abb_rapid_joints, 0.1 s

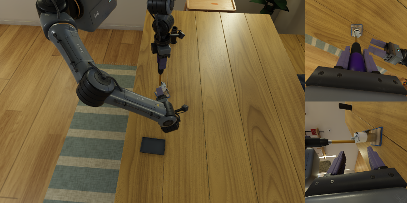R joints 77 40 -118 70 -37 74 -89, 437 -171 110, -46 83 -31, 38 -13 -92, 60. L joints 99 -4 -95 89 -85 9 37, 405 -93 246, 0 0 -100, 57 -82 0, 35. Torso joints 737. Base. Camera 617 -759 918, -21 54 -81, 93 36 0
T_ROB_R: MoveAbsJ [77.0,40.3,-118.3,70.3,-36.8,73.7,-89.4], vmax, fine, tool0;
T_ROB_R: g_MoveTo 59.7;
T_ROB_L: MoveAbsJ [99.3,-4.2,-94.7,88.6,-84.8,9.5,37.4], vmax, fine, tool0;
T_ROB_L: g_MoveTo 34.6;
Set_torso [736.8];
Set_base [0.0,0.0,0.0];

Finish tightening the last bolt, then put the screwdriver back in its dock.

T_ROB_R: MoveAbsJ [76.9,40.3,-118.3,70.3,-36.8,73.8,-89.4], vmax, fine, tool0;
T_ROB_L: MoveAbsJ [99.4,-4.1,-94.7,88.8,-84.7,9.4,37.5], vmax, fine, tool0;
T_ROB_L: g_MoveTo 25.2;
Set_base [-0.1,0.0,0.0];
